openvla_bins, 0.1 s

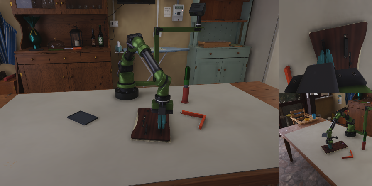R 103 153 886, 1 93 36, -99 -4 11, 7. Camera 507, 0 -93 -36

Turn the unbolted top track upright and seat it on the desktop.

128 130 129 128 129 128 18
